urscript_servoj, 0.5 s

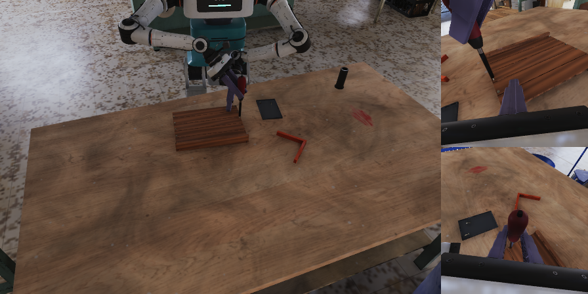R joints 81 31 -92 107 -117 43 -155, 506 65 925, 36 62 -70, 86 -50 0, 29. L joints 69 22 -121 120 -7 -84 -69, 450 17 805, 82 -23 -52, -27 -96 1, 0. Torso joints 347. Base. Camera 1592 -123 1693, -71 6 -70, 9 100 0
servoj([1.4150, 0.5345, -1.6005, 1.8624, -2.0416, 0.7518, -2.7029]) # right
rq_move(197) # right
servoj([1.2105, 0.3829, -2.1131, 2.0949, -0.1234, -1.4579, -1.2106]) # left
rq_move(255) # left
set_torso([0.347])
set_base([0.000, 0.000, 0.0000])

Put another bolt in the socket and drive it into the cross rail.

servoj([1.3974, 0.5341, -1.6084, 1.8542, -2.0584, 0.7387, -2.7045]) # right
rq_move(253) # right
servoj([1.2097, 0.3835, -2.1137, 2.0907, -0.1159, -1.4519, -1.2114]) # left
rq_move(247) # left
set_base([0.000, 0.000, 0.0003])
